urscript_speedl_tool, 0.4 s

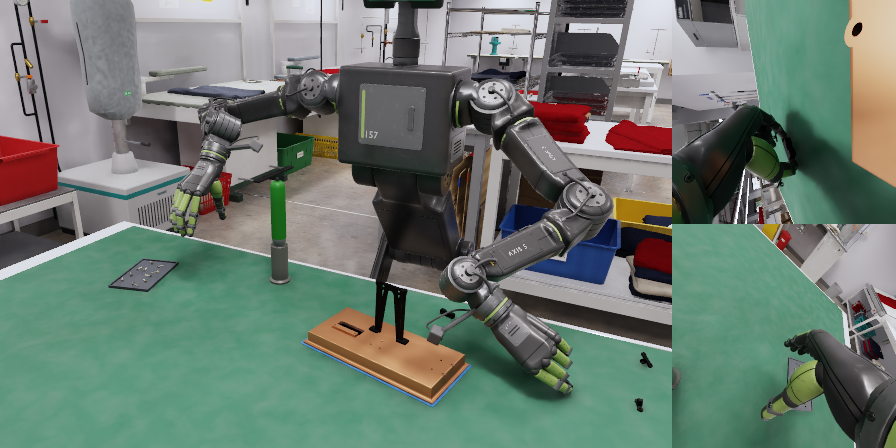R -287 426 1114, 0 100 0, -46 0 -89, 96, tips 15 -12 123, 21 106 124, 4 106 125, -13 107 122, -28 104 102. L 373 550 739, 72 67 16, -22 0 98, 24, tips 14 -20 124, 15 -74 125, 6 -44 74, -10 -40 66, -21 -39 59. Base. Camera 562, 0 36 93, 100 -1 0

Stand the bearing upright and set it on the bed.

speedl(in_tool([0.001, 0.000, 0.000, 0.00, 0.00, 0.00]), a=5) # right
rq_move(0) # right
set_thumb([0.000, 0.000, 0.000]) # right
set_index([0.000, 0.000, 0.000]) # right
set_middle([0.000, 0.000, 0.000]) # right
set_ring([0.000, 0.000, 0.000]) # right
set_little([0.000, 0.000, 0.000]) # right
speedl(in_tool([0.002, -0.001, 0.001, 0.00, 0.00, 0.00]), a=5) # left
rq_move(238) # left
set_thumb([0.002, -0.011, 0.000]) # left
set_index([0.000, 0.013, 0.000]) # left
set_middle([0.000, 0.000, 0.000]) # left
set_ring([0.000, 0.000, 0.000]) # left
set_little([0.000, 0.000, 0.000]) # left
set_base([0.000, 0.000, 0.000])
